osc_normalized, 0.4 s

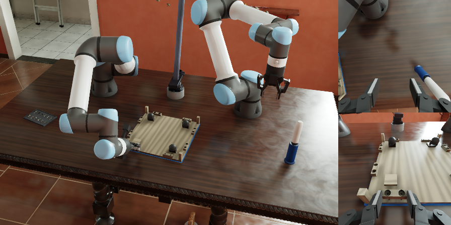R 555 -71 52, -83 8 -55, 9 100 0, 45. L 329 504 276, 0 0 -100, 9 100 0, 56. Camera 1724 401 1075, -80 -20 -56, -25 97 1

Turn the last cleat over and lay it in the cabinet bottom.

[0.004, 0.008, -0.060, 0.000, 0.000, 0.000, 0.20, 0.000, 0.000, 0.000, 0.000, 0.000, 0.000, -0.30]
